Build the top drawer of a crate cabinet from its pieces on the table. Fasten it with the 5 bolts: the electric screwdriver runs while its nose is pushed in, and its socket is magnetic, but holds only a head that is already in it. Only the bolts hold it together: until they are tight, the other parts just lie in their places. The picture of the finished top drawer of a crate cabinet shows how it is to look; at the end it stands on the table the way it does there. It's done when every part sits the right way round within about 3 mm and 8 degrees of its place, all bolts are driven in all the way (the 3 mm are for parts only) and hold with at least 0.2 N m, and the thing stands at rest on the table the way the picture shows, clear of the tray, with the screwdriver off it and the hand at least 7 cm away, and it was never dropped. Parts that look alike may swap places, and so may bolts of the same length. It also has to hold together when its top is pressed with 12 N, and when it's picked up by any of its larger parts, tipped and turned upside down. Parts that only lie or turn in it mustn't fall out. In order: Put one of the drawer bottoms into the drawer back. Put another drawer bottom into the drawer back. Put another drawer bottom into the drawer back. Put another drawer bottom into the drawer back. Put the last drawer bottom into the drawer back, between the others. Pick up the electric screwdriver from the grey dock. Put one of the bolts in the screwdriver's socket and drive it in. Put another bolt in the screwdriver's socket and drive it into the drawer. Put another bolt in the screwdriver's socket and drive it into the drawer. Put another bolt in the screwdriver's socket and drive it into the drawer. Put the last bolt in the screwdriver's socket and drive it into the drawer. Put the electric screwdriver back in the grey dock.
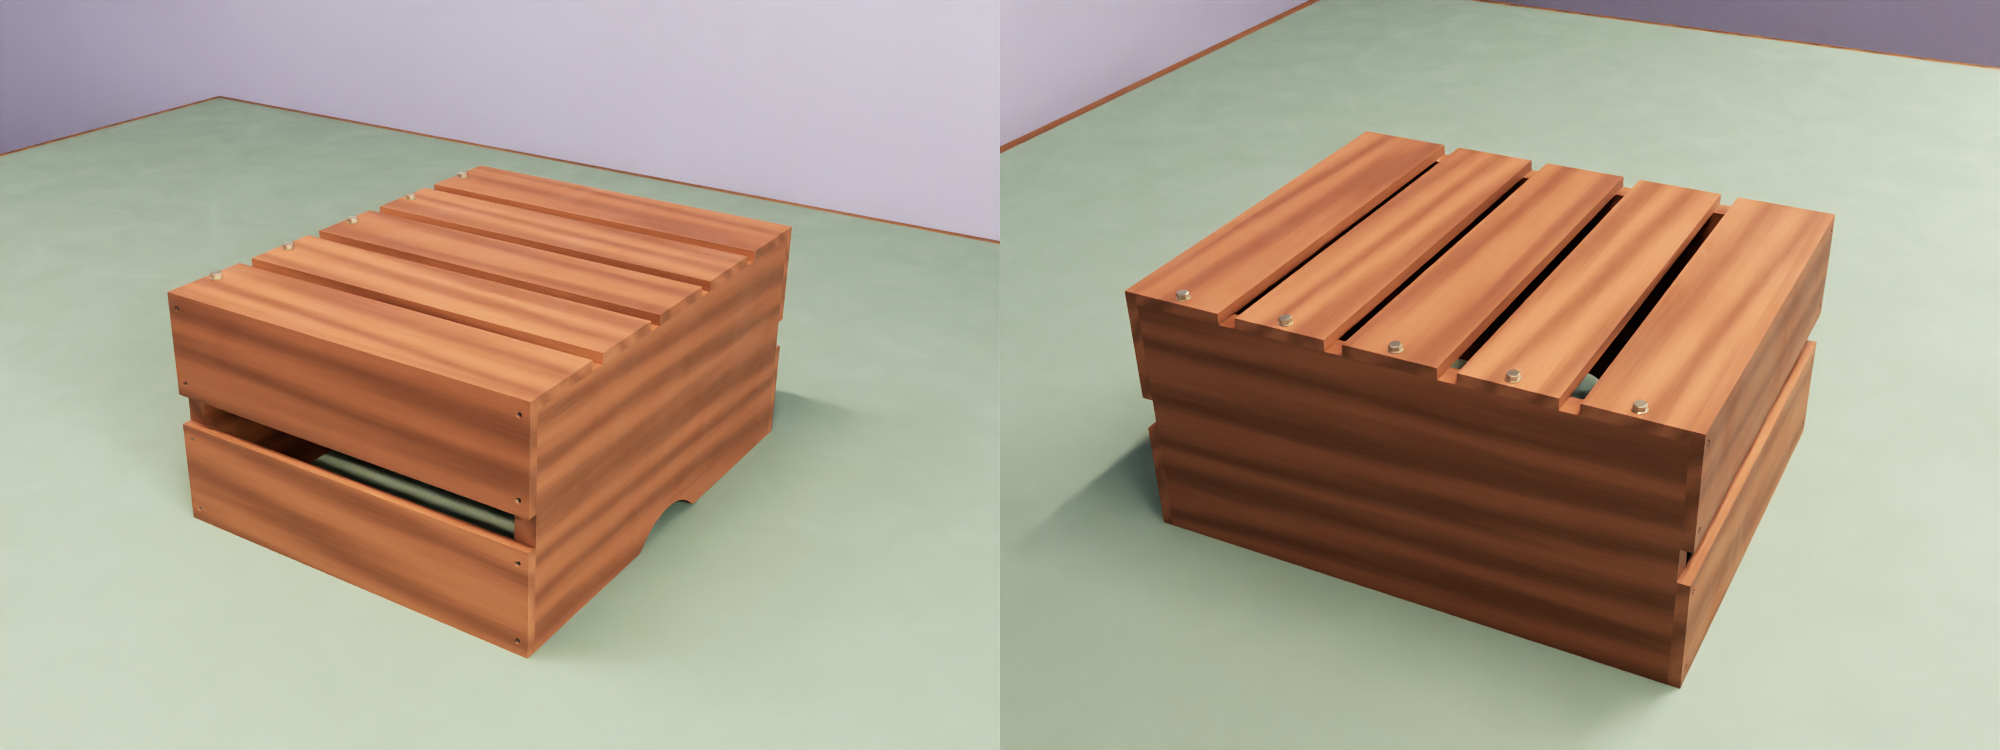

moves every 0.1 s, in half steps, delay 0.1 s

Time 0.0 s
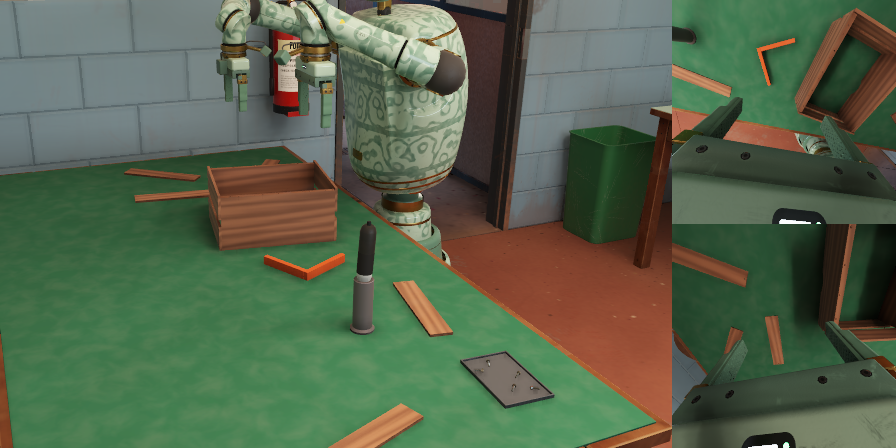C522 R431615758501600500542500409110e431559830 L488599661501600500457501590110e555569652

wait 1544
R500502500 L500502500
Re504492499 Le504490501
hold
Re506482499 Le508478503
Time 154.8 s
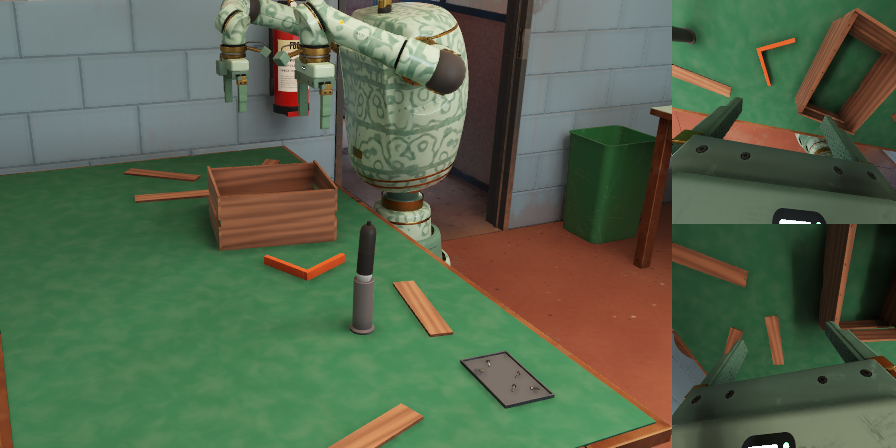C522 R431615758501600500542500409110e431558830 L488599660501600500457501590110e555569652

Re506482499 Le510478504
Re508478499 Le509474505
R502500502 Le508480503
Re506484499 L502498502e508480503
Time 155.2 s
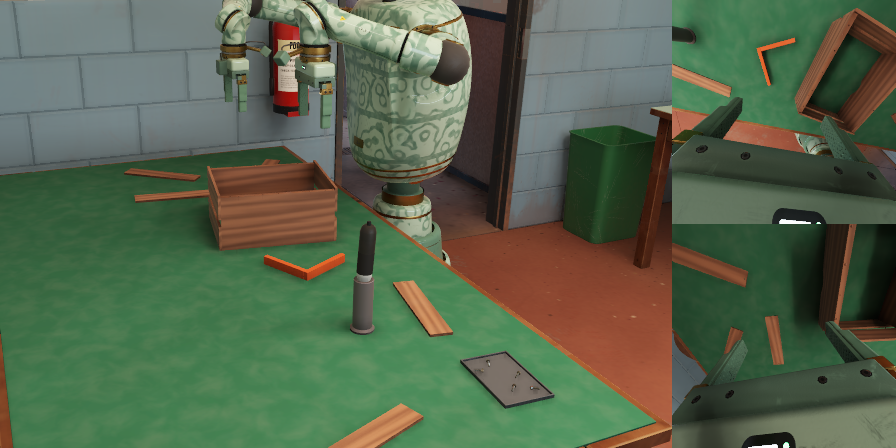C522 R431615758501600500542500409110e433554829 L488599661501600500457501590110e557564653

hold
R500496500 L500496500e506486503
hold
hold
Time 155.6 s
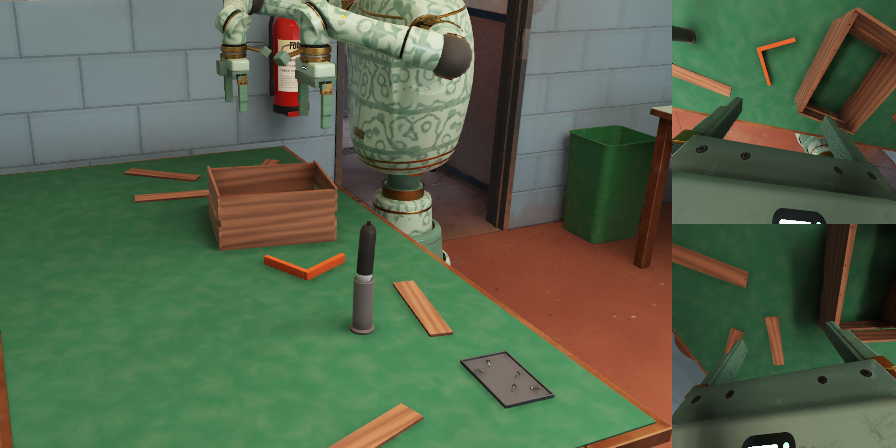C522 R431615758501600500542500409110e434552829 L488598660501600500457501590110e558561653

hold
R500498500 L500498500
hold
hold
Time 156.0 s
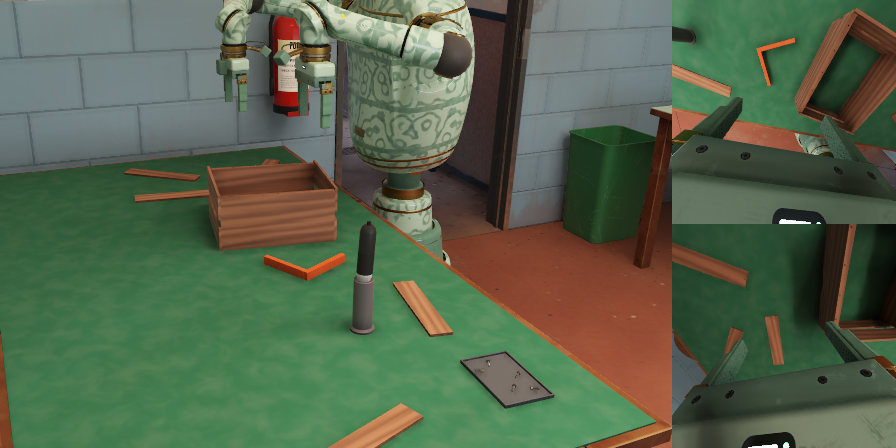C522 R431615758501600500542500409110e434551829 L488599661501600500457501590110e558560653

hold
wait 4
R502498500
R507500497496498497500
R516500490493498493500
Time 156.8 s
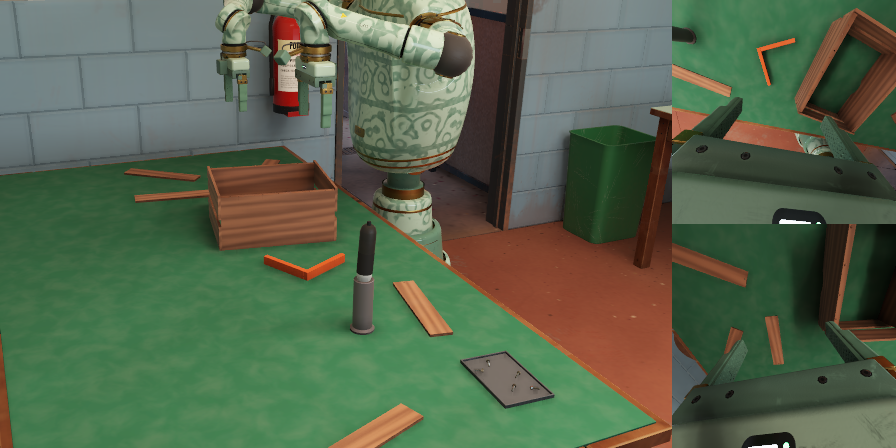C522 R431615758501600500542500409110e434551829 L488599661501600500457501590110e558560653

R523502485490496488500e499506504
R531502481484494483500e499504508
R540500474479494481500
R550496467475496476500e496518514
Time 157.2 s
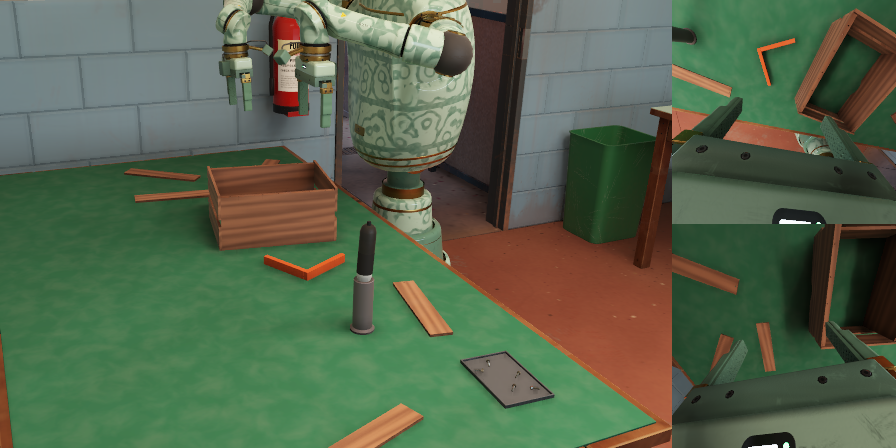C522 R436616755509599493544489411110e434552830 L488598660501600500457501590110e558560654

R556488462470496471500e496514514
R561480457467498467500e495516517
R564470453461500462500e495524519
R565454447456504459500e496524524
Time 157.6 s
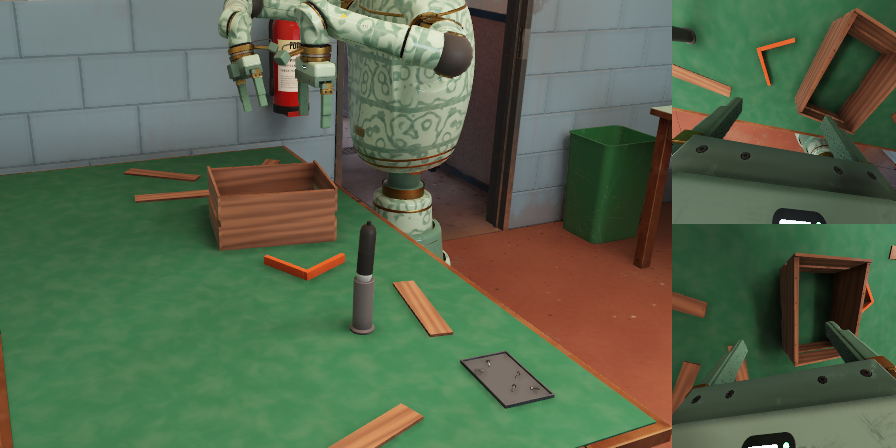C522 R448614747529592474541463417110e433556833 L488599661501600500457501590110e558560653

R561440447454510456500e496526526
R553426447452516454500e496530528
R537414447451522452500e497532530
R518402450449530448500e499534532
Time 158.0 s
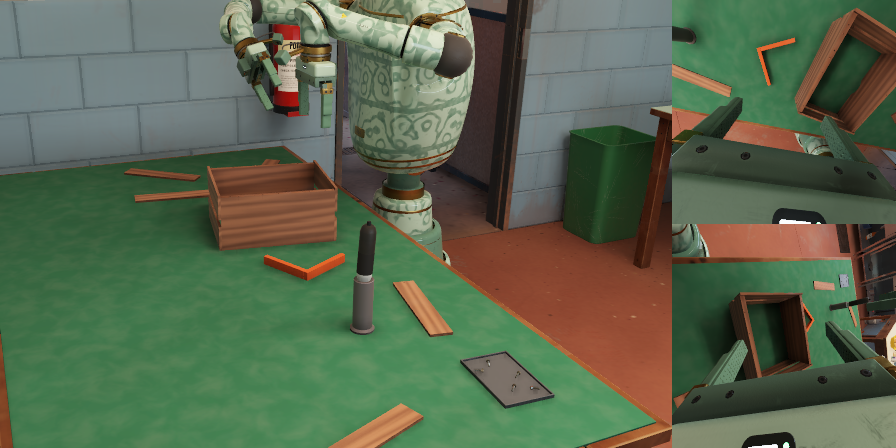C522 R461603735551566445520429432110e432561838 L488599661501600500457501590110e558561653

R497396457452536446500e501534533
R469398465458544445500e503536535
R443406475462550444500e505536535
R421422488468556443500
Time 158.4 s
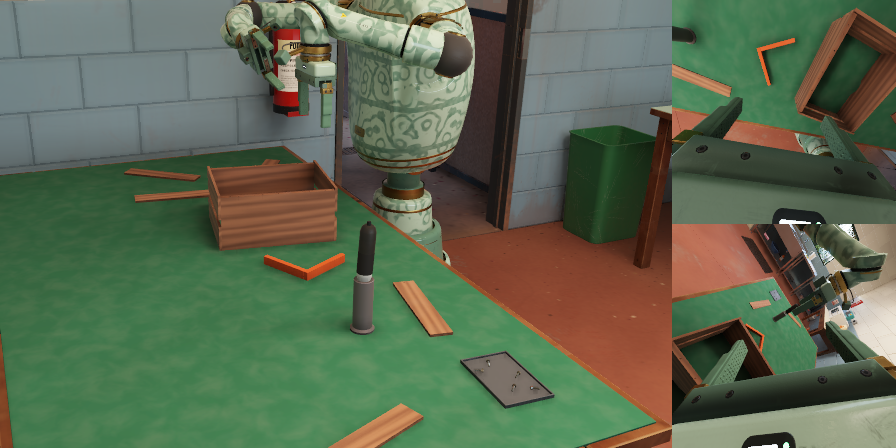C522 R461582725550523416474412460110e432567844 L488598661501600500457501590110e558560654

R399442501479562442500
R386470515487564441500
R380500530497566443500e508530540
R382530544507566444500e510532538
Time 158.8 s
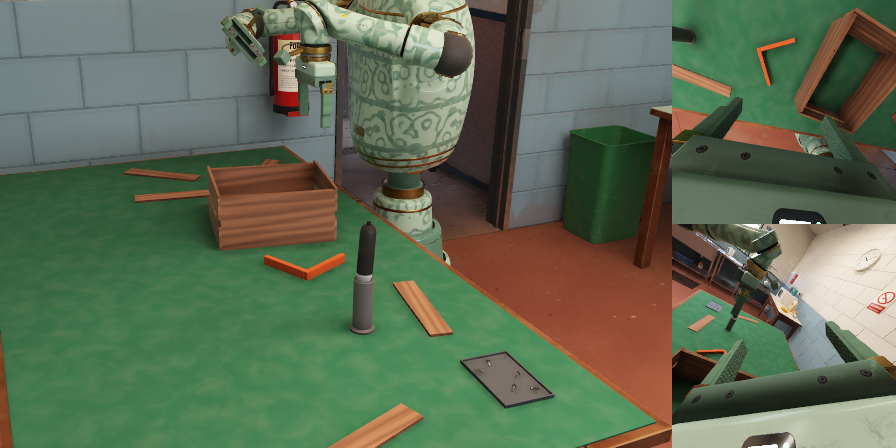C522 R444570724518496402434425491110e433574852 L488599661501600500457501590110e558560654

R394564557519562444500e512532538
R410586569527558445500e515528537
R433606581537552447500e515526537
R460616591544544450500e515522535
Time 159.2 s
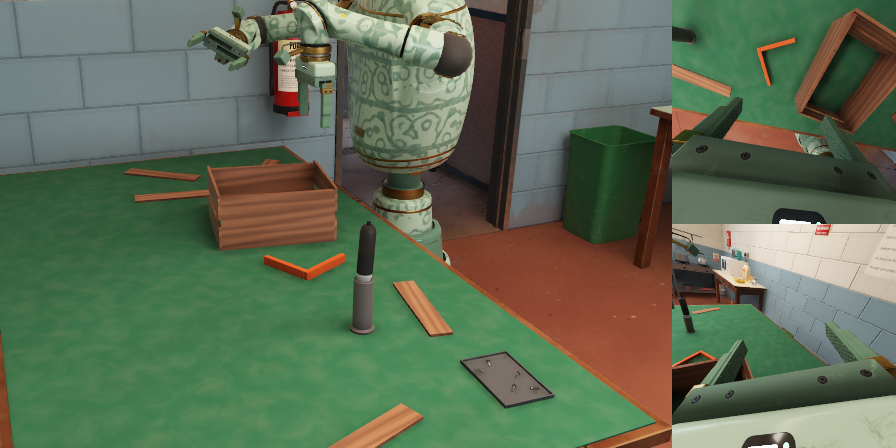C522 R420578733473506404413457522110e436580860 L488599661501600500457501590110e558560653

R485622597548536453500e515518535
R506618604551530457500e515514533
R526610607555522460500e515514531
R544598608554512462500e516512529
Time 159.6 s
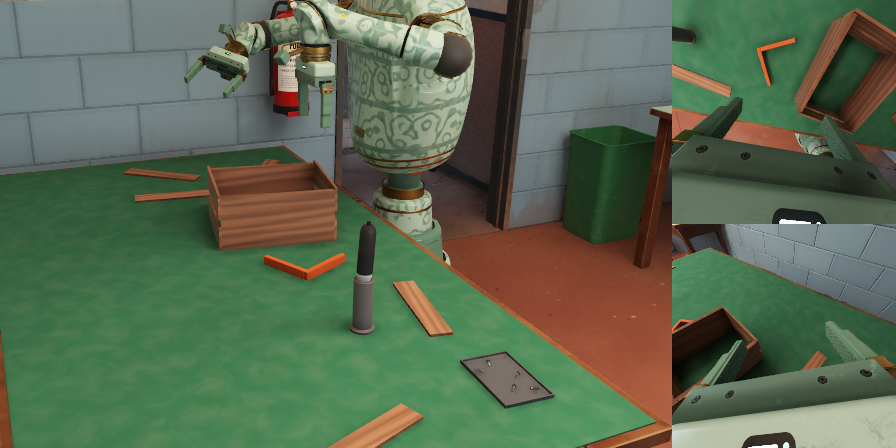C522 R414606755455552427411480540110e439584868 L488599661501600500457501590110e558560653

R555584606554506464500e514510526
R561572604552500467500e514508524
R563558601549494471500e513506522
R562544595544490474500e513504520
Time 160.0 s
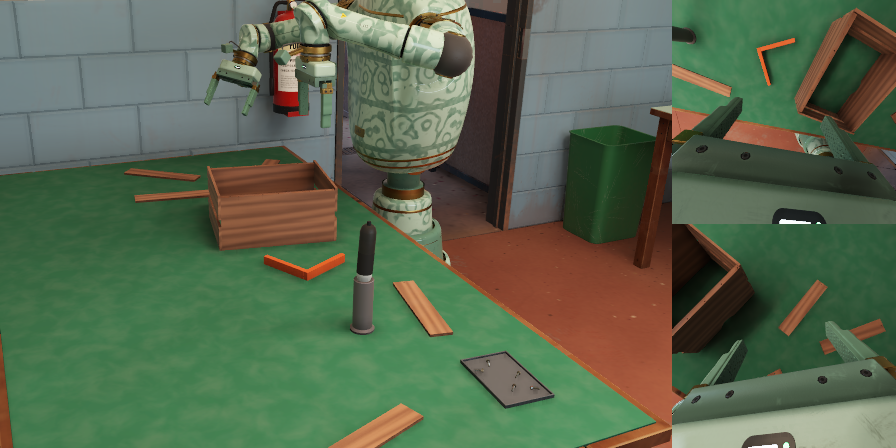C522 R423622775467582452409487540110e443587874 L488599661501600500457501590110e558560653

R557530588540488476500e511504518
R553522579538486479500e510502516
R546516570533484483500e508502513
R540510559527484484500e508500511
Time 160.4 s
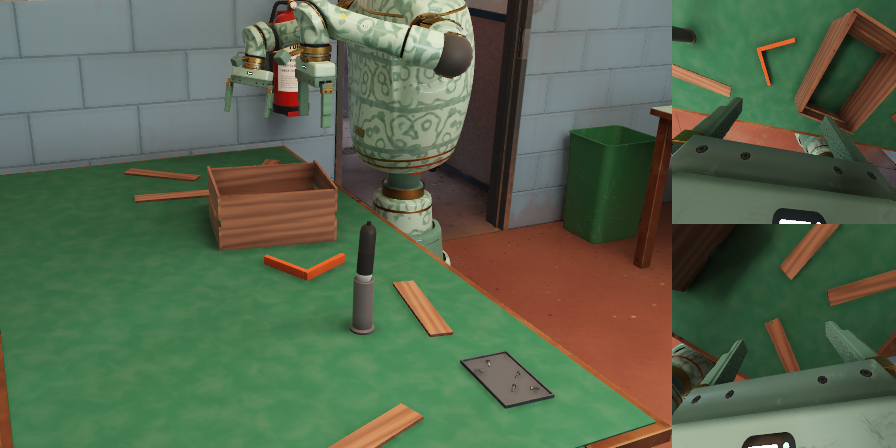C522 R436631797487597480404493528110e446588879 L488599661501600500457501590110e558560653

R533506550522486487500e507502509
R526502540518488491500
R519502531513490492500e503500507
R513500522509494493500
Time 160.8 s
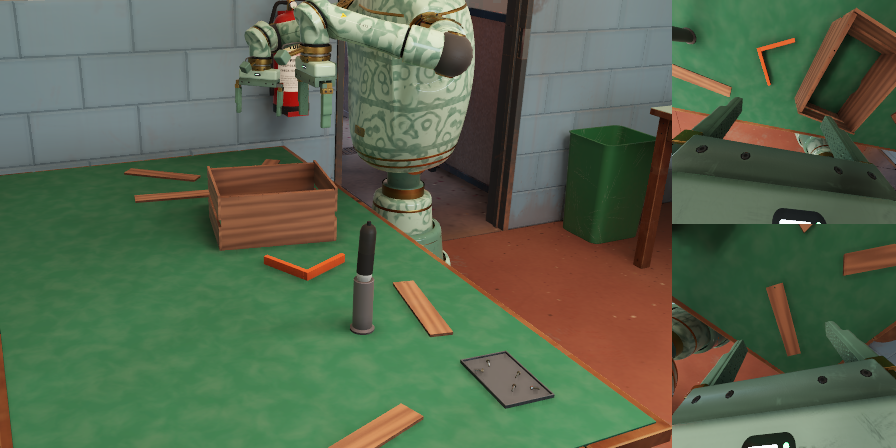C522 R443632808497600495401498517110e447587882 L488599661501600500457501590110e558560654

R508500513505496497500
hold
hold
hold
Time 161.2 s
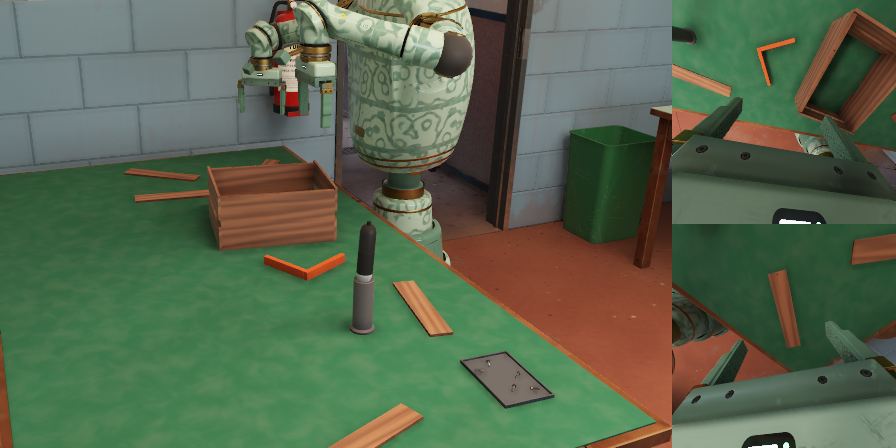C522 R445633811500600499401500513110e448587883 L488599661501600500457501590110e558560654

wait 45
R500502500502500500460
R500512500502500500460
R500526500500500500460
R500542498500500500489
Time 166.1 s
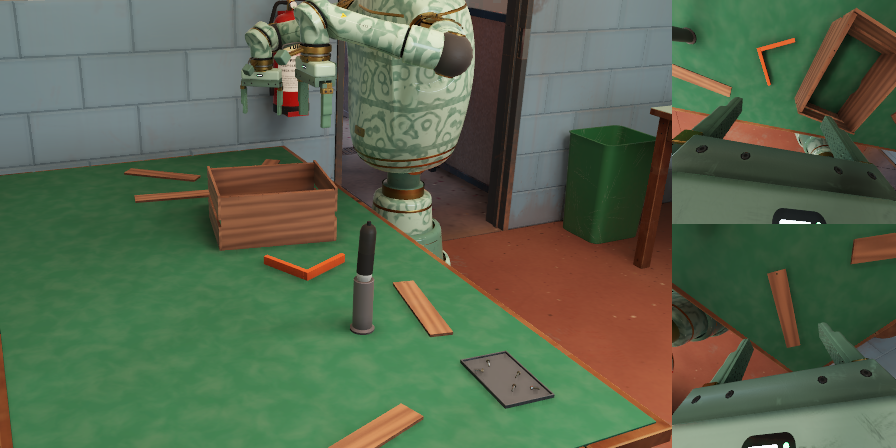C522 R445634811500600500401500513077e448588882 L488599661501600500457501590110e558560653

R498558498
R498576500
R498590502e530554503
R500594500
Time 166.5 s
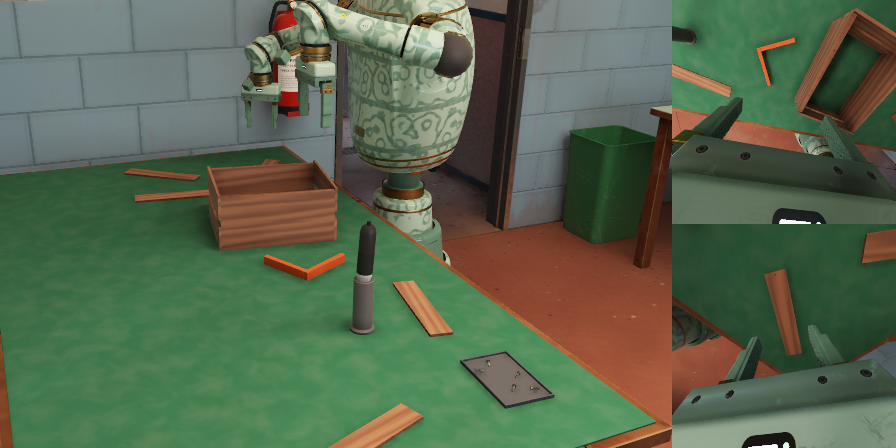C522 R445646811500600500401500513066e451595882 L488599661501600500457501590110e558560653

R500590500
R502580500
R502564502
R500544500
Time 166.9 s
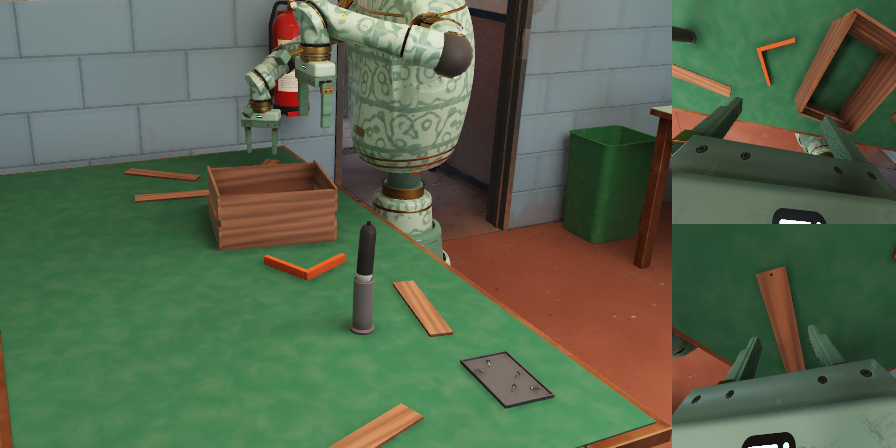C522 R444665811500600501401500513066e456605881 L488599661501600500457501590110e558560654

R500526500
R502512500
hold
hold
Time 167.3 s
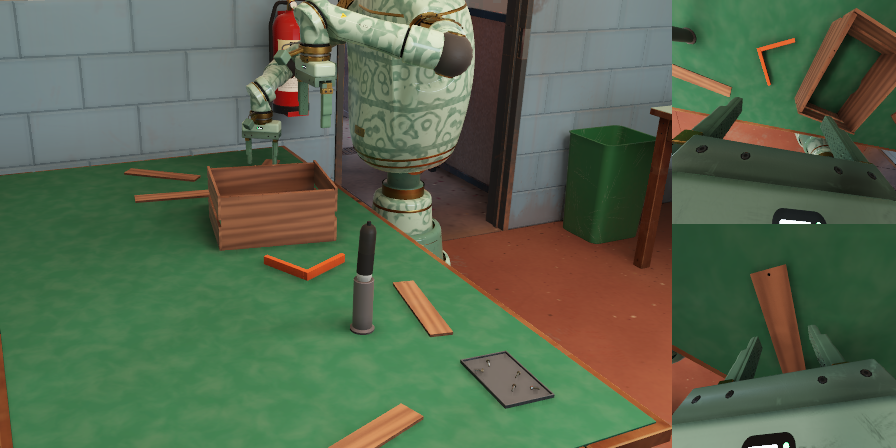C522 R445672811500600500401500513066e458608881 L488599661501600500457501590110e558560653

hold
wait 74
R500502500500500500493
R500508500
R500514500500500500496
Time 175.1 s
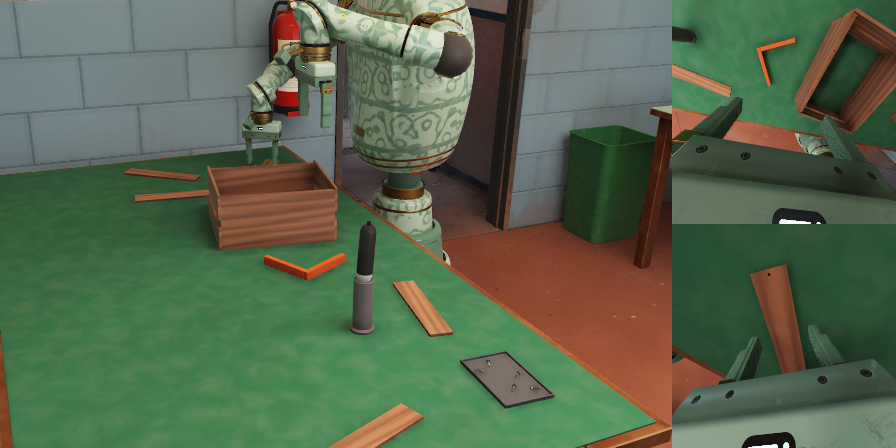C522 R445672811500600500401500513060e458608881 L488599661501600500457501590110e558560654

R500522500
R502528500498500500500
R502530502
R502524502
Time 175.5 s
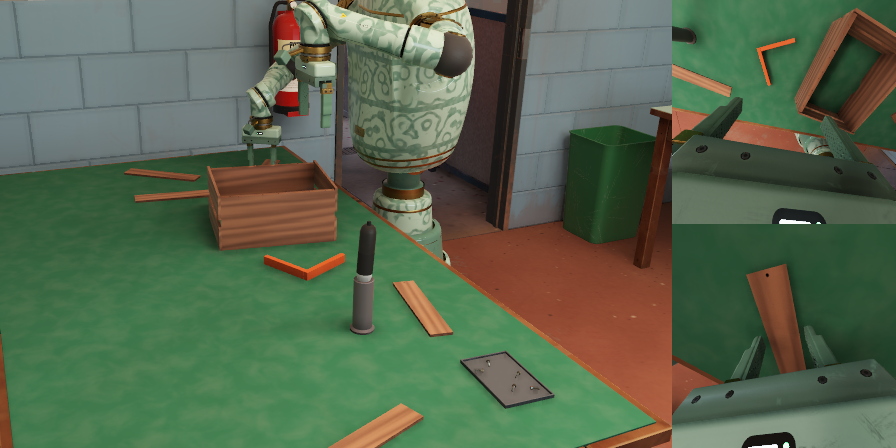C522 R445677811500600500401500513056e460610880 L488599661501600500457501590110e558560653

R502514502
hold
hold
R500500500500500500493
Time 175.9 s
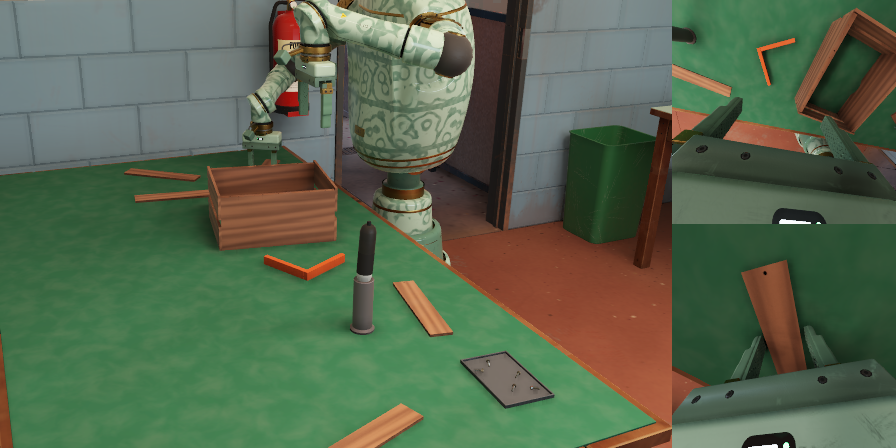C522 R445680811500600499401500513056e461611880 L488599661501600500457501590110e558560654

hold
R500500500500500500493
hold
hold
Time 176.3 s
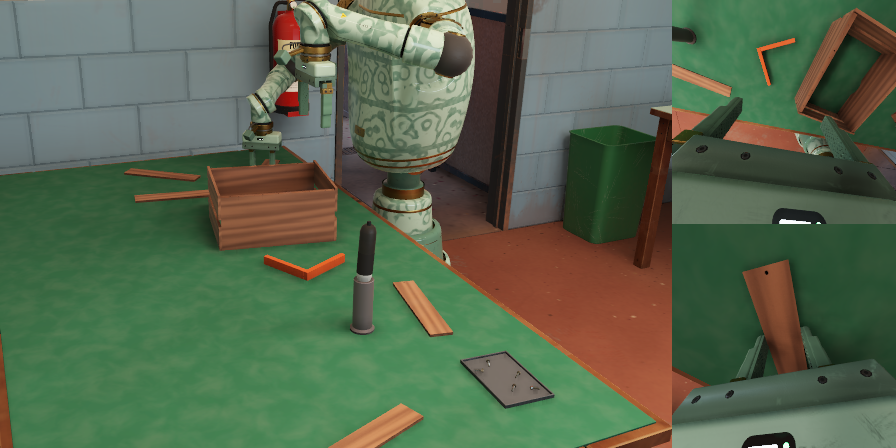C522 R445680811500600499401500513047e461611880 L488599661501600500457501590110e558560654

hold
R500498500500500500493
R500498500500500500504
hold
R502500500
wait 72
R500492500
R502480500
R502460502
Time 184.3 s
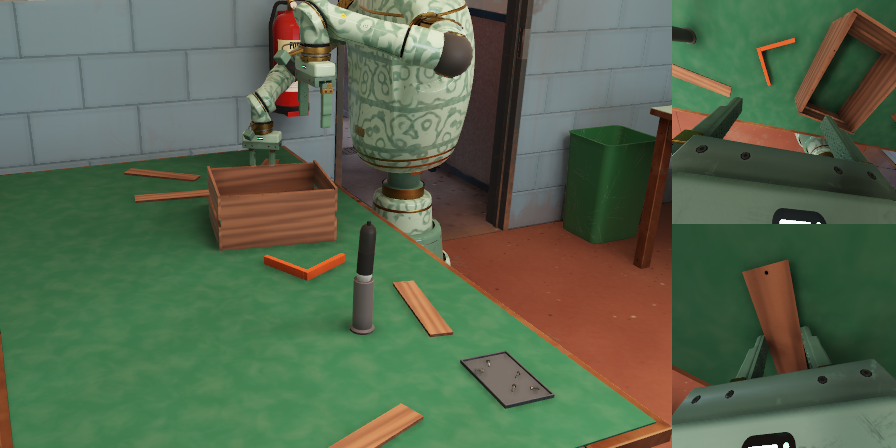C522 R445679811500600499401500513046e461611880 L488599661501600500457501590110e558560654

R500438502
R499420496
R500410490
R497410477500498500500
